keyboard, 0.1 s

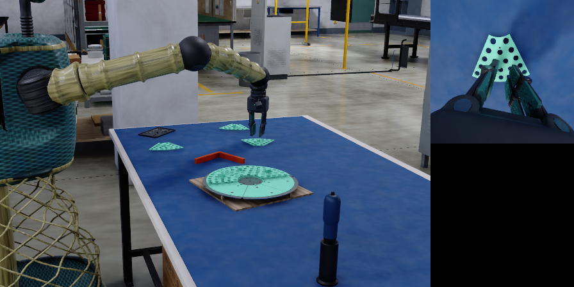R 177 597 2284, 0 100 0, -94 0 34, 24. Base. Camera 646, 0 27 96, 100 0 0

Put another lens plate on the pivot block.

> d3 f4 w1
